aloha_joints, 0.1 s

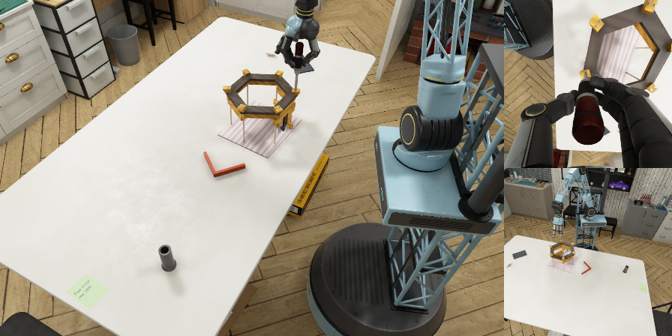R joints 78 16 39 114 -12 52 -17, 460 -389 339, 3 -1 -100, 96 -28 3, 15, tips 0 -24 175, 30 11 176, 0 15 177, -30 95 176. Torso joints 505. Base. Camera 464 934 1154, 9 -67 -73, -99 -13 0
[1.361, 0.284, 0.681, 1.991, -0.214, 0.907, -0.291, 0.10, 0.000, -0.024, 0.175, 0.030, 0.011, 0.176, 0.000, 0.015, 0.177, -0.030, 0.095, 0.176, 0.505, 0.000, 0.000, 0.000]

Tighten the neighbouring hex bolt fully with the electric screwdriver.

[1.365, 0.281, 0.677, 1.966, -0.211, 0.931, -0.303, 0.00, 0.000, -0.004, 0.167, 0.030, -0.002, 0.170, 0.000, -0.005, 0.168, -0.030, 0.095, 0.176, 0.505, 0.000, 0.000, 0.000]
